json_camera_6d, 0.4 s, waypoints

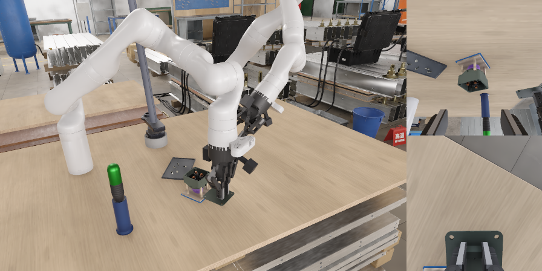R 54 146 824, 3 90 43, -59 36 -72, 17. L 108 -9 986, -60 80 2, 45 37 -81, 60. Camera 605, -3 -90 -43
{"right": {"position": [0.054, 0.146, 0.824], "rotation": [0.809, 0.230, -0.540, -0.587, 0.363, -0.724], "gripper": 0.017}, "left": {"position": [0.108, -0.009, 0.986], "rotation": [0.658, 0.479, 0.581, 0.452, 0.366, -0.813], "gripper": 0.060}}

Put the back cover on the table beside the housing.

{"right": {"position": [0.055, 0.214, 0.856], "rotation": [0.809, 0.229, -0.541, -0.586, 0.363, -0.724], "gripper": 0.000}, "left": {"position": [0.108, -0.009, 0.986], "rotation": [0.658, 0.480, 0.581, 0.452, 0.366, -0.814], "gripper": 0.060}}
